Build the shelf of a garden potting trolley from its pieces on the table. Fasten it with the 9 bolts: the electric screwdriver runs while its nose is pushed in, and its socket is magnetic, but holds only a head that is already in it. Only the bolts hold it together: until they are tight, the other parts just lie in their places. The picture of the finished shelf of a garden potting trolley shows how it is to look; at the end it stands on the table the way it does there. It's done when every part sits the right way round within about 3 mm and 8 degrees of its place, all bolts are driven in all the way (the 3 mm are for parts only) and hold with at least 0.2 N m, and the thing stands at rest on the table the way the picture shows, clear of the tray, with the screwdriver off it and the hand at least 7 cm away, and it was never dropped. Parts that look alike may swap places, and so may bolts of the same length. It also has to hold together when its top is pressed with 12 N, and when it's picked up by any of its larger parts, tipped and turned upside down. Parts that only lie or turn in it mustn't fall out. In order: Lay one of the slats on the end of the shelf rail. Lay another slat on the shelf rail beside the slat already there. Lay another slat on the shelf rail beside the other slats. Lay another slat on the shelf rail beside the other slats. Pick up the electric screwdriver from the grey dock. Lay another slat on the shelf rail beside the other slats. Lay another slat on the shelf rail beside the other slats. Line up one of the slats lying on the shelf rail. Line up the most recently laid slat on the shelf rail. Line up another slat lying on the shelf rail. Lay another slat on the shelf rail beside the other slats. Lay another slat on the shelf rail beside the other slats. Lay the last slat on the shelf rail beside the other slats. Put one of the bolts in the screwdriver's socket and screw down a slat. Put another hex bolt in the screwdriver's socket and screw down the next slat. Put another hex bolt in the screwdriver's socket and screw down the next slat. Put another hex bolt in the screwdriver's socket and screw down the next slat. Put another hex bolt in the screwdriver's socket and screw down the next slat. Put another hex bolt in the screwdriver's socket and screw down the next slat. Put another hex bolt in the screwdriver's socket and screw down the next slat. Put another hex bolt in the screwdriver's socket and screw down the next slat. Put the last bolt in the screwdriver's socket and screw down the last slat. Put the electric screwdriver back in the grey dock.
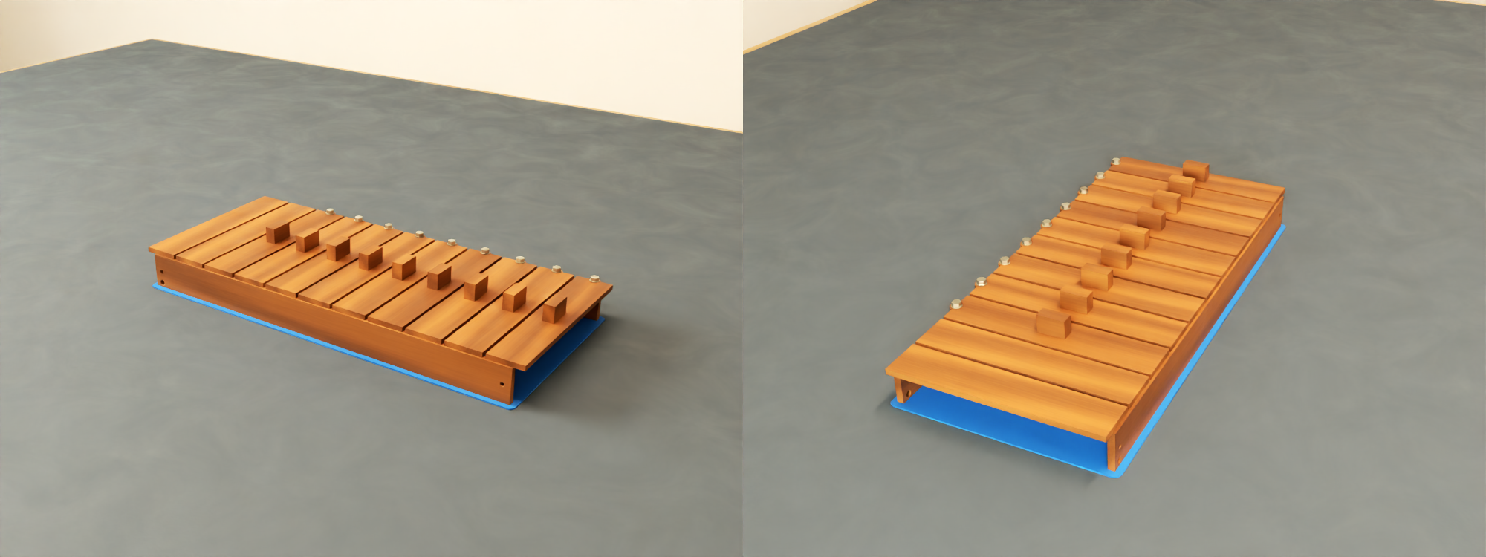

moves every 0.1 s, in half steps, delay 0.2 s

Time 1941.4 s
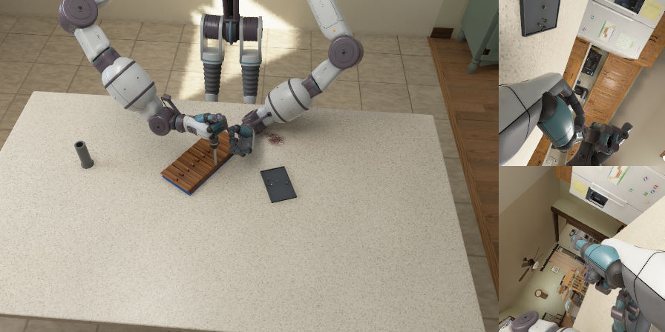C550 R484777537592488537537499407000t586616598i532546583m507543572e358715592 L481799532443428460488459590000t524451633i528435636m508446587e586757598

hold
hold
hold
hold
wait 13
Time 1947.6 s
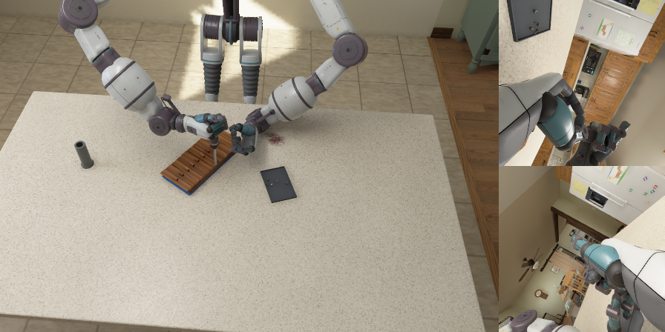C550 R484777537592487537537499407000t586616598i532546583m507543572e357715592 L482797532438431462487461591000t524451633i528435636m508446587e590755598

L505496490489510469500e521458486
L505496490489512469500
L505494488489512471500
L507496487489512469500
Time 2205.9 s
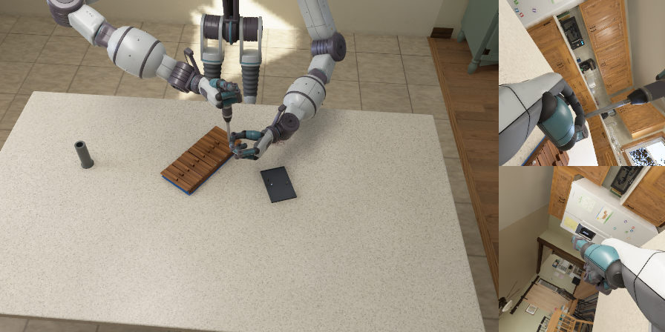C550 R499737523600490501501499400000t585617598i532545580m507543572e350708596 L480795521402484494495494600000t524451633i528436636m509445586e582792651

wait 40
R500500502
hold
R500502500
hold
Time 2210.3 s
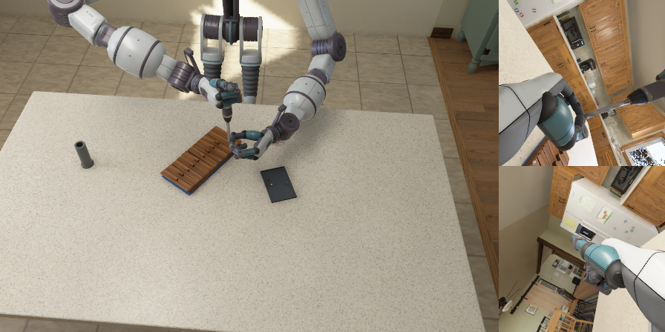C550 R499737524600490501501499400000t585617598i532545580m507543572e350708596 L480795521402484494495494600000t524451634i528436636m509445586e582792651

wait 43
R500500500
hold
R500502500
hold
hold
hold
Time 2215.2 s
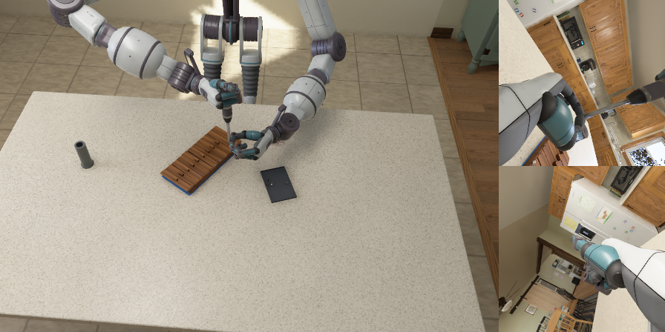C550 R499737523600490501501499400000t585617598i532545580m507543572e350708596 L480795521402484494495494600000t524451634i528436636m509445586e582793652

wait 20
Lt501498499
hold
hold
hold
hold
hold
hold
hold
hold
hold
hold
hold
hold
hold
hold
hold
hold
Lt500498499
hold
hold
hold
hold
hold
hold
hold
hold
hold
hold
hold
hold
hold
hold
hold
hold
R500498500
R500494500
R500492500
R500492500e500492498
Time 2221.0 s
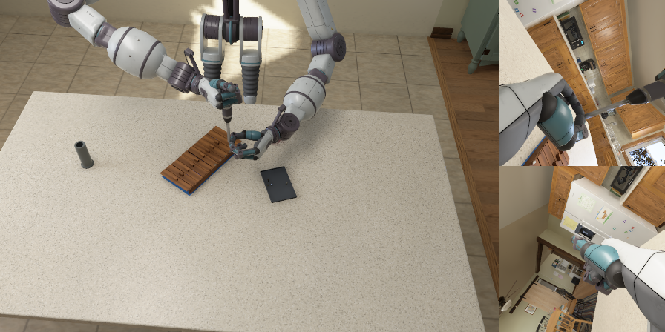C550 R499737523600491501501499400000t585617598i532545580m507543572e350708596 L480795521402483494495494600000t524451633i528436636m509445586e582793652

R500496502500500500500
R500500502
hold
R500500500
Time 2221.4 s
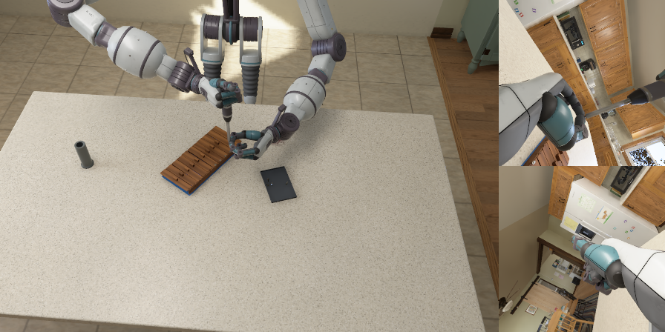C550 R499736524599490501501500400000t585617598i532545580m507543572e350707596 L480795521402484494495494600000t524451634i528436636m509445586e582792651

R500502500
hold
hold
hold
hold
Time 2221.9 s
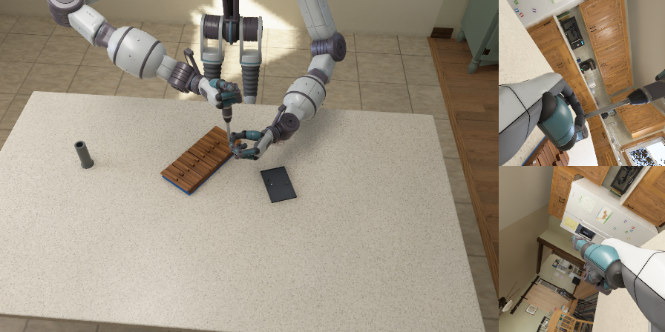C550 R499737524600490501501499400000t585617598i532545580m507543572e350708596 L480795521402483494495494600000t524451634i528436636m509445586e582793651

hold
hold
hold
hold
hold
hold
hold
hold
hold
hold
hold
hold
hold
hold
hold
hold
hold
hold
hold
hold
hold
hold
hold
hold
hold
hold
hold
Lt501498499
hold
hold
hold
hold
hold
hold
hold
hold
hold
hold
hold
hold
hold
hold
hold
hold
hold
hold
hold
hold
hold
hold
hold
hold
hold
hold
hold
hold
hold
hold
hold
hold
hold
hold
hold
hold
hold
hold
hold
hold
hold
hold
hold
hold
hold
hold
hold
hold
hold
hold
hold
hold
hold
hold
Lt500498499
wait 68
Lt500499499i500501499
Lt500499500i500501500
Lt500501500i500499500
hold
Lt500502500i500498500
Lt500502500
Lt500505500i499495500
Lt500506500i499492500m500500503
Lt500504500
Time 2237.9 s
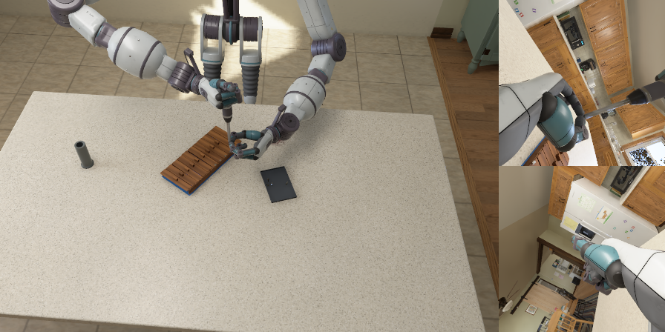C550 R499737524599490501501500400000t585617598i532545580m507543572e350708596 L480795521402483494495494600000t524453634i528434636m509445586e582793651

Lt500501500m500500503
Lm500500503
hold
Lm500500502
Lm500500502
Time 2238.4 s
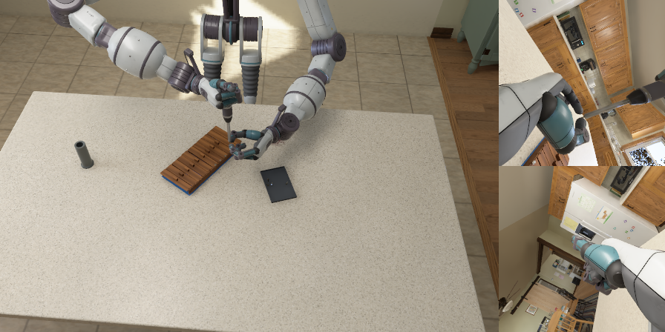C550 R499737524599490501501500400000t585617598i532545580m507543572e350708596 L480795521402484494495494600001t524457634i527426636m509446591e582793651

R496498500
R490492501
R480488500
R464490497e476486520
R452504498500498502500
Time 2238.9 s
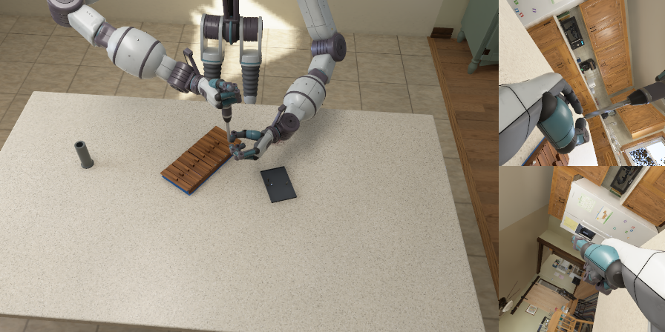C550 R498736524599490501501500400000t585617598i532545580m507543572e349708596 L480795521402483494495494600001t524457634i527426636m509446593e582793651

R450524500500492502500e474500524
R458552506500488502500
R469574509500482504500e502502498
R477588512500478504500e519492482
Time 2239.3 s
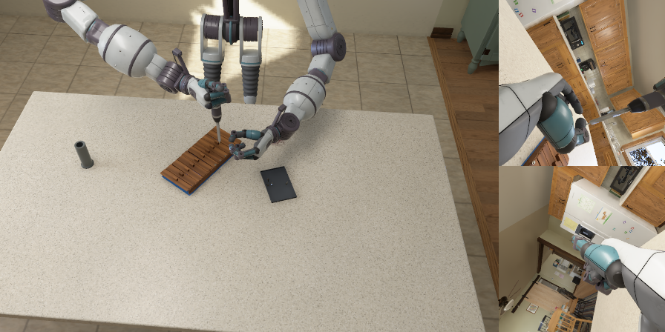C550 R489738523599490503503500400000t585617598i532545580m507543572e344707601 L480795521402484494495494600001t524457634i527426636m509446593e582792651

R483592511502478504500
R487588511502480504500
R489576509500484502500e532506473
R493560507500488502500
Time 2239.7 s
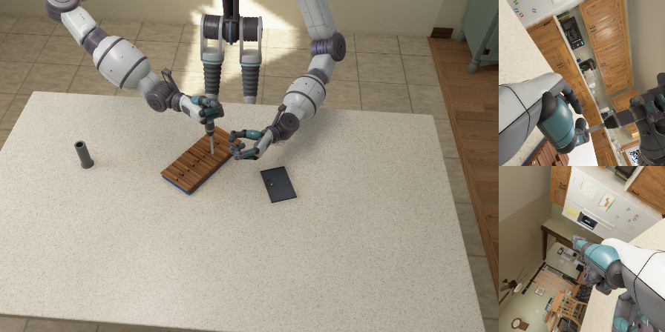C550 R483756526598491517517501401000t585617598i532545580m507543572e346707599 L480794521402483494495494600001t524457634i527426636m509446593e582792651

R496548504
R498534502
R498524500
R500512500
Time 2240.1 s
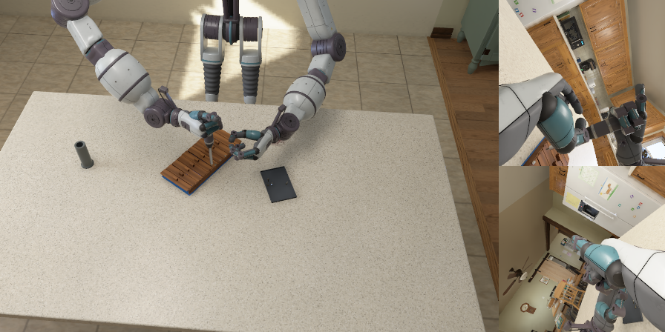C550 R481770528596491525526501403000t585617598i532545580m507543572e352711595 L480795521402483494495494600001t524457634i527426636m509446593e582792652

R502506500
hold
hold
hold
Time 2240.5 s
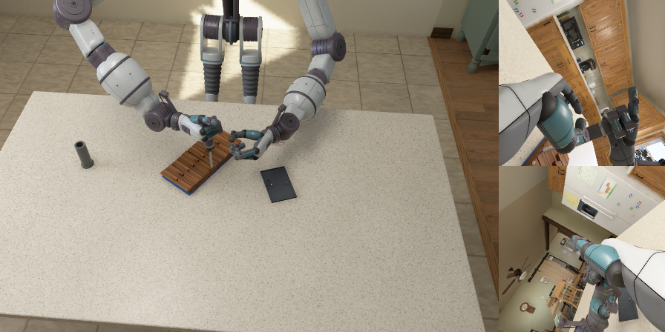C550 R481774528596491525526501403000t585617598i532545580m507543572e353713595 L480795521402484494495494600001t524457634i527426636m509446593e582792651

hold
hold
hold
hold
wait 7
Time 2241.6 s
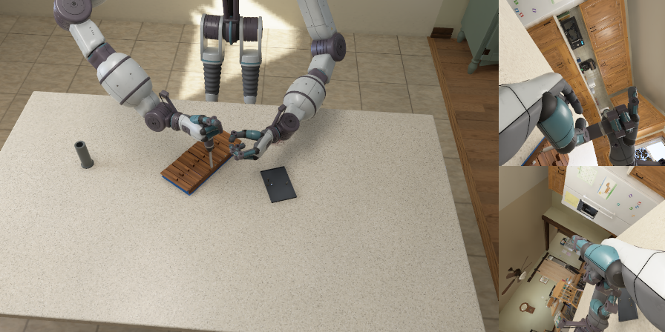C550 R481774528596491525526501403000t585617598i532545580m507543572e353713595 L480795521402484494495494600001t524457634i527426636m509446593e582792652

hold
hold
hold
hold
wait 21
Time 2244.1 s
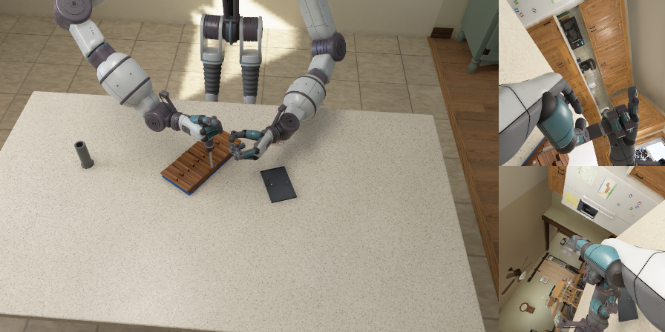C550 R481774528596491525526501403000t585617598i532545580m507543572e353713595 L480795521402484494495494600001t524457634i527426636m509446593e582792652

hold
hold
hold
hold
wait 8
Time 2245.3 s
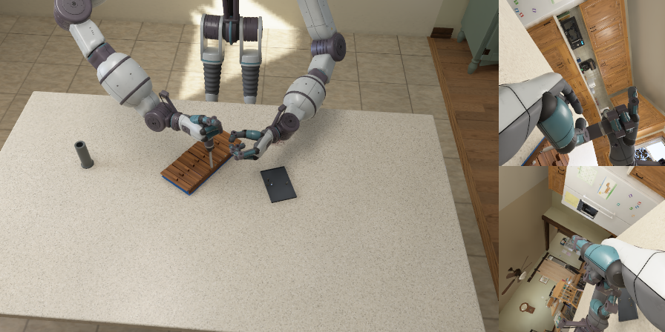C550 R481774528596491525526501403000t585617598i532545580m507543572e353713595 L480795521402484494495494600001t524457634i527426636m509446593e582792652

hold
hold
hold
hold
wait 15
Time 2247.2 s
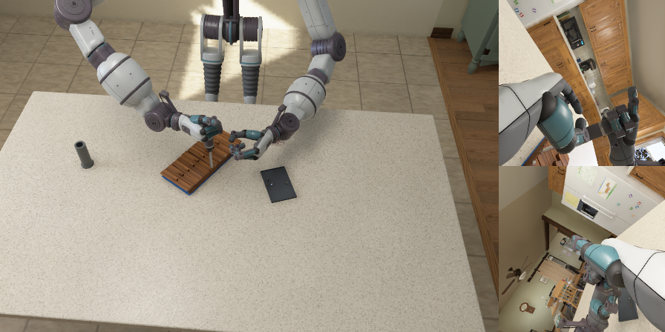C550 R481774528596491525526501403000t585617598i532544580m507543572e353713595 L480795521402484494495494600001t524457634i527426636m509446593e582792652

hold
hold
hold
hold
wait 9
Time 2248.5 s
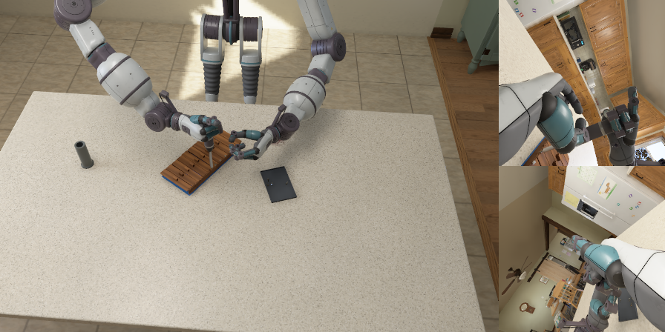C550 R481774528596491525526501403000t585617598i532544580m507543572e353713595 L480795521402484494495494600001t524457634i527426636m509446593e582792652

hold
hold
hold
hold
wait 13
